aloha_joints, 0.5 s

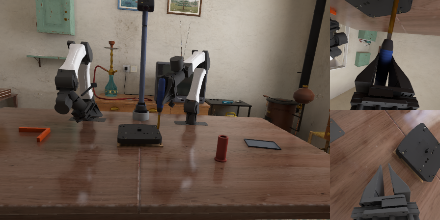R joints -2 17 110 77 55 17, 269 -200 87, -32 58 -75, 52 77 38, 18. L joints 34 -22 133 2 87 0, 367 81 183, 73 -56 -39, 60 80 -2, 30. Camera 1360 -9 386, -97 11 -23, 10 99 7
[0.596, -0.392, 2.326, 0.035, 1.517, 0.004, 0.40, -0.037, 0.294, 1.919, 1.350, 0.966, 0.296, 0.24]

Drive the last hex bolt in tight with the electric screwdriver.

[0.609, -0.382, 2.341, 0.010, 1.559, -0.007, 0.26, -0.037, 0.294, 1.919, 1.350, 0.966, 0.296, 0.24]
